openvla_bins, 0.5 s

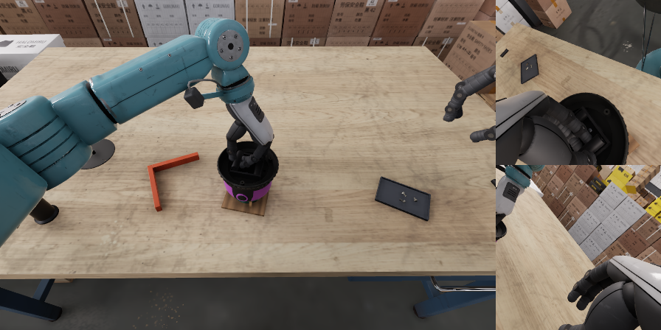R 339 -64 374, -9 49 87, -41 -81 41, 29, tips 15 25 124, 24 69 126, 6 69 125. L -17 -15 507, -35 60 72, -91 -40 -12, 9, tips 16 -34 124, 24 -57 126, 7 -58 125. Base. Head 0 50. Camera 497, 0 -64 -77

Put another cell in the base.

128 128 128 128 128 128 77 128 128 128 128 128 128 128 128 128 128 132 132 139 131 126 0 128 128 128 128 128 128 128 128 128 128 128 128 128 128
